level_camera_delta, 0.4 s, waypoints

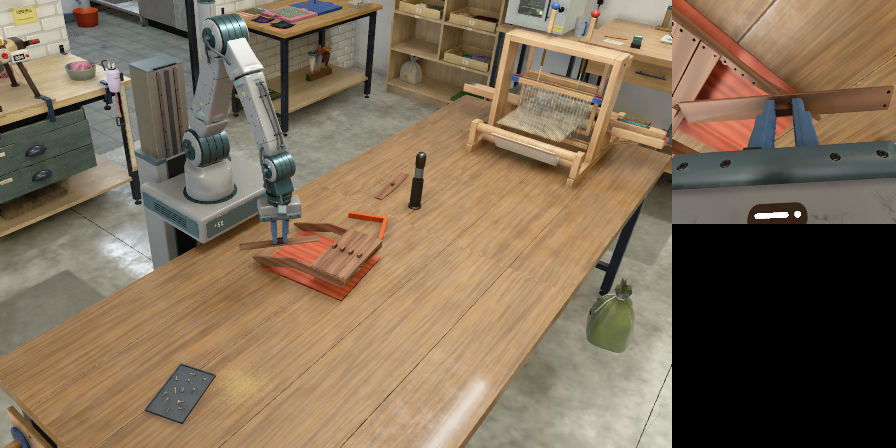R -113 956 1359, 1 100 1, -97 1 -25, 17. Base. Camera 1863, 2 55 83, 100 -4 0

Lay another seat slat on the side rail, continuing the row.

R577509545500448500483 B500500500
